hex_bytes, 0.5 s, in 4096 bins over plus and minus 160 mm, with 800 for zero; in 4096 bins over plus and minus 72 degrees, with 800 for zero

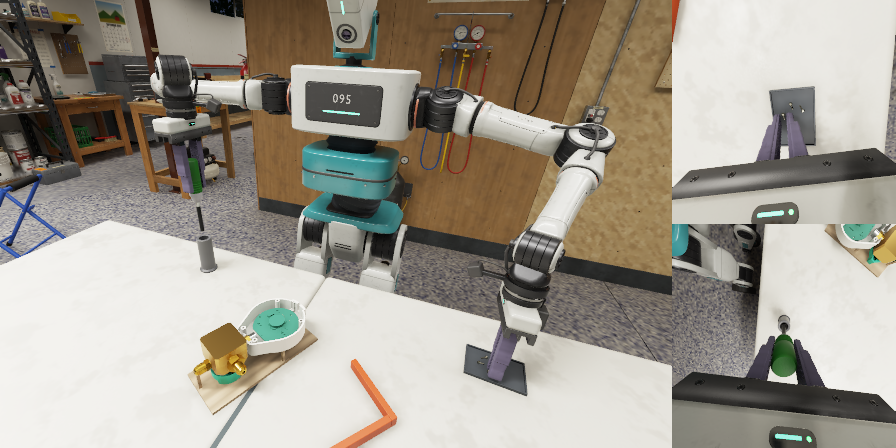R -345 286 745, 1 100 0, -34 0 -94, 34. L 340 522 419, -5 99 -11, 37 12 92, 11. Base. Camera 540, 2 45 89, 100 -4 0

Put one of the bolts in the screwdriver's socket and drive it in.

800800800800800800FFF7E78037FF7C67F7805E9B800800800
